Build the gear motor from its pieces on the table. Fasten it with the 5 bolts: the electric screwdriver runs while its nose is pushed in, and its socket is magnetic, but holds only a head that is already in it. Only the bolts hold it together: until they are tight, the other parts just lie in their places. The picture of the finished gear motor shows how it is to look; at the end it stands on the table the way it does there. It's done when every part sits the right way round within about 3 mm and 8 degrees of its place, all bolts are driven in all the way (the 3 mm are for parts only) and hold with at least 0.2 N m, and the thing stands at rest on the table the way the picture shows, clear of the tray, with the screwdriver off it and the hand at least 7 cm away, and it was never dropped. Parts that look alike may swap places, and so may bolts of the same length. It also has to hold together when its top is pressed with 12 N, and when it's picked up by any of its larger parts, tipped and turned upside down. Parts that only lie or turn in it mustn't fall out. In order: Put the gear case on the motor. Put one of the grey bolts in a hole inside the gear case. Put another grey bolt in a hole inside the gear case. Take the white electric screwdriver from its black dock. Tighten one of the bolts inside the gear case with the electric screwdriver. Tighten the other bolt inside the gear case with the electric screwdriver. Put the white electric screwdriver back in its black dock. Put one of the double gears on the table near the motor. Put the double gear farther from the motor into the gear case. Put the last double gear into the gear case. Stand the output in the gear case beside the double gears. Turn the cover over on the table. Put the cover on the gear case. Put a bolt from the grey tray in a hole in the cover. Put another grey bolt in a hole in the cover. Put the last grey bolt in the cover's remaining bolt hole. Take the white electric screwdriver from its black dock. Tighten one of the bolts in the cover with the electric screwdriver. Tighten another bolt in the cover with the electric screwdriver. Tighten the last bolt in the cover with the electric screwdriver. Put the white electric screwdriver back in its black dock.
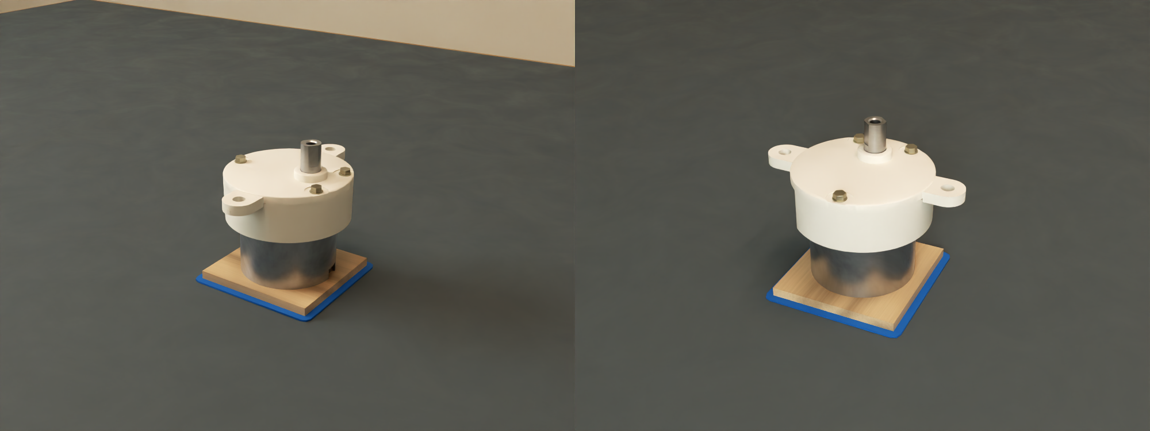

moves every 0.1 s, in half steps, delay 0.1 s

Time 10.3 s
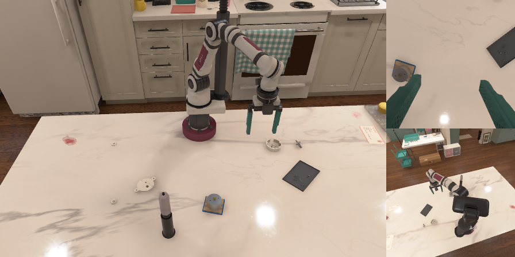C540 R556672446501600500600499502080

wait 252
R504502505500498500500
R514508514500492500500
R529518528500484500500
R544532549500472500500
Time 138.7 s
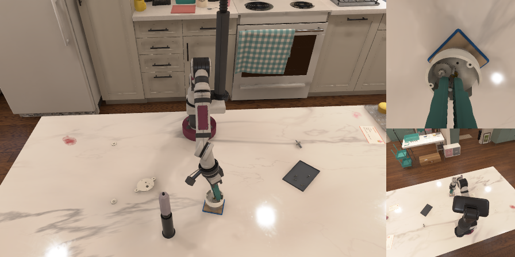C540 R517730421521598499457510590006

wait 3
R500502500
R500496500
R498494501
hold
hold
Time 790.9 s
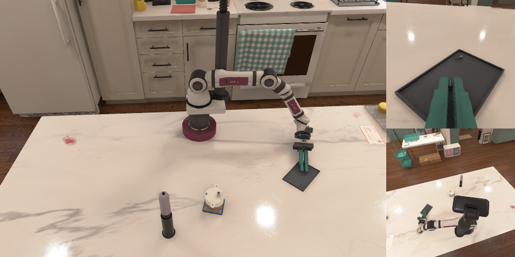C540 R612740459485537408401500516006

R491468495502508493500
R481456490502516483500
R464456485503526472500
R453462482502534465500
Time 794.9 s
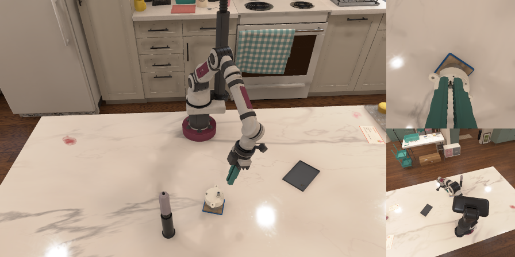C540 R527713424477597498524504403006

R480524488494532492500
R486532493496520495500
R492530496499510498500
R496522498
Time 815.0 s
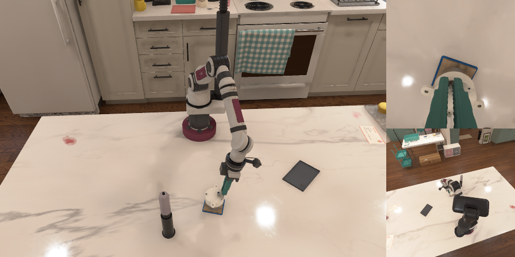C540 R523725422481598500503500400006

hold
hold
hold
hold
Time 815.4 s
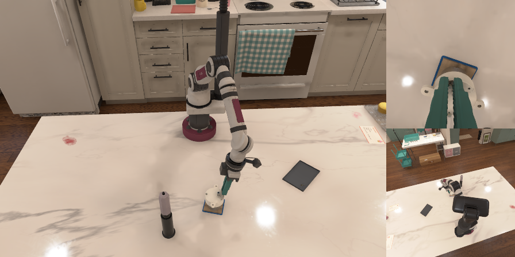C540 R523725422481598500503500400006

hold
R502502499
R500504497
hold
R500502500499500498500
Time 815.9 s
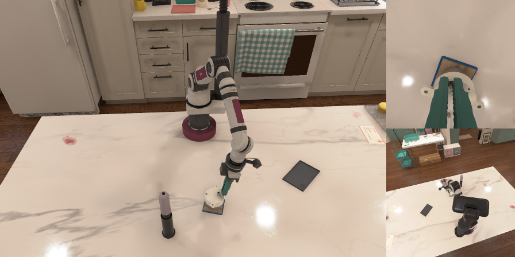C540 R523725422481598500503500400006

hold
hold
hold
hold
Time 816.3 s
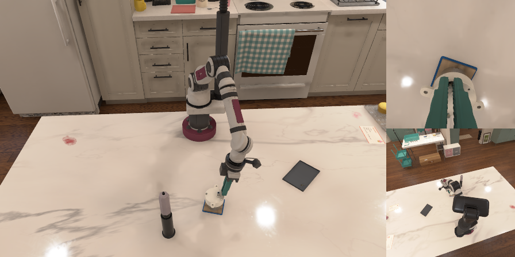C540 R523725422482598499503500400006

hold
hold
hold
hold
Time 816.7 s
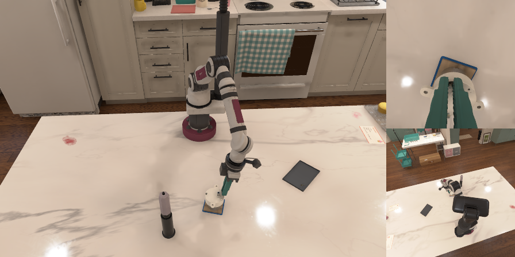C540 R523725422482598499503500400006

hold
hold
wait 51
R500500500502500499515
R500500500502500499507
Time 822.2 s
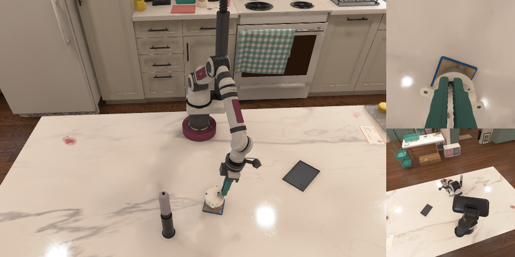C540 R523725422482598499503500400006

hold
hold
hold
hold
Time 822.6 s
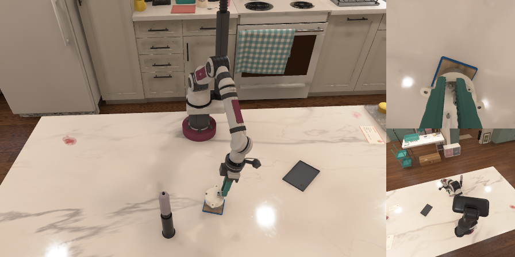C540 R523725422482598500503500400013

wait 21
R500494500
R501478502
R503460500
R503446500
R502446499
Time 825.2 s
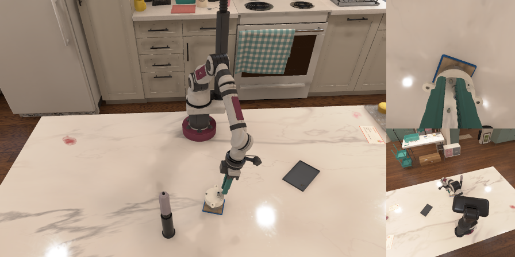C540 R523721422482598500503500400013

R500466500
hold
hold
hold
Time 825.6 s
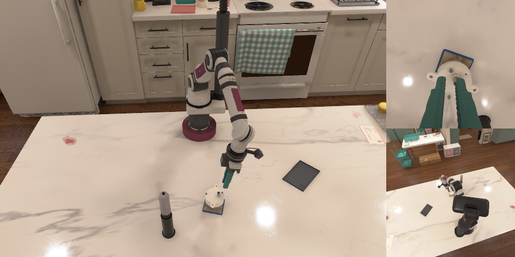C540 R523714422482598500503500400013

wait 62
R507498502
R521498506499502498500
R543498514497504497505
R566500520497506497500
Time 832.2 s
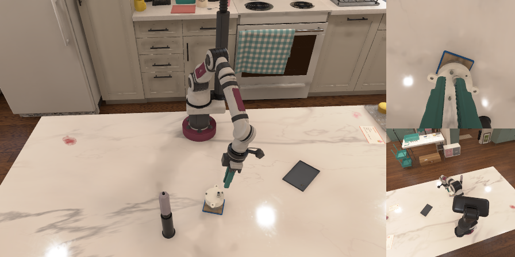C540 R525714423482598500502500400013

R587502524499506496504
R600506523499506493500
R607510522498508491500
R610514523498508491500
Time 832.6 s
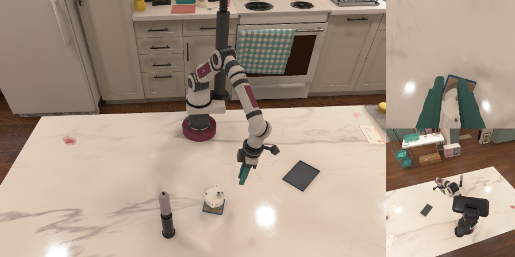C540 R541714427485599499498499400017

R606516524498508491503
R603516526498508491500
R601520528499510490505
R601526528501510492500
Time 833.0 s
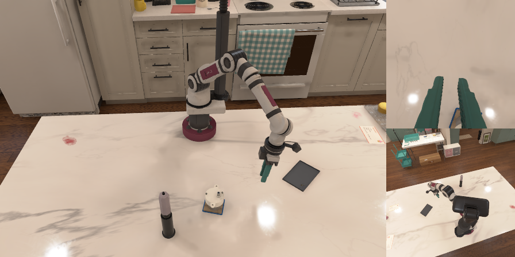C540 R563717432489599498492497400020

R601530528501510492500
R601530528499510490500
R601532528499512490500
R597534526501512492500
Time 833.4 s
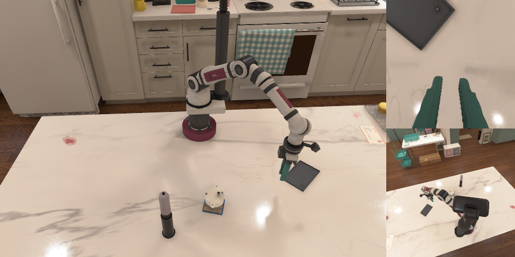C540 R583723438494600499485498401022

R592538522501512492500
R585542518501512492500
R564540511499508493500
R535532505499504496500
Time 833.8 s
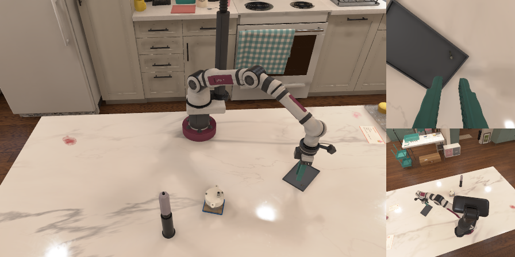C540 R601730443498600500477500403022

R513520500
hold
hold
R499500498
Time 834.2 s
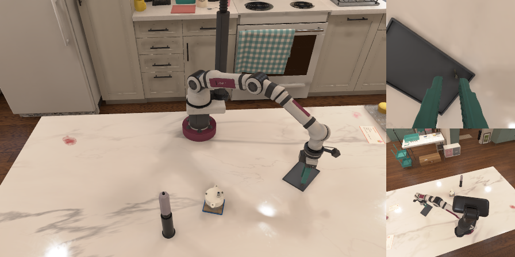C540 R606735444499600500475500403022

hold
hold
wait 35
R500502500
R500518497
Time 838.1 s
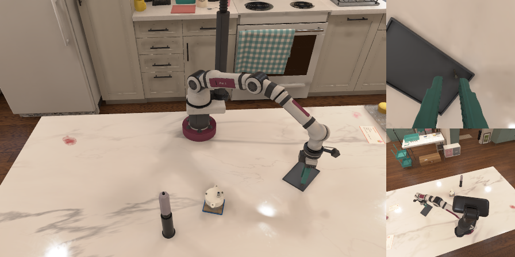C540 R606735444500600500475500403022

R499532496
R497534497
R497524500
R500514500
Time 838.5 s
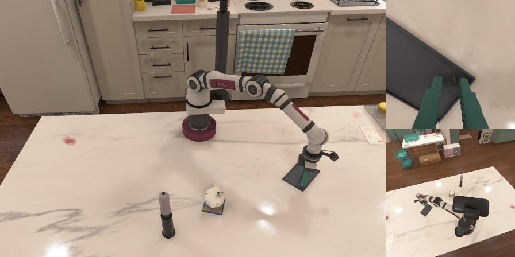C540 R605740443500600500475500403022

R500504500
hold
hold
hold
